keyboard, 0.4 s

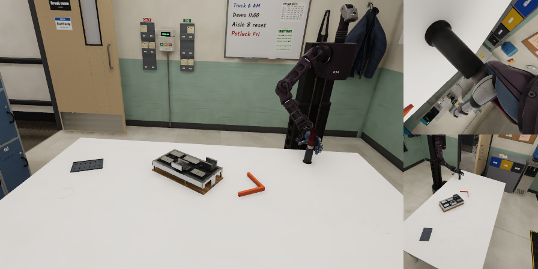R 568 565 1128, -65 9 -76, 76 20 -62, 81, tips 13 -10 103, 17 85 105, 3 89 105, -11 90 102, -24 87 86. Base. Camera 671, 1 41 91, 100 -2 0

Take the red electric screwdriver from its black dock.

> x81 thumb 14 60 -18 index 0 -44 -51 middle 1 -54 -50 ring 2 -59 -51 little 7 -60 -30
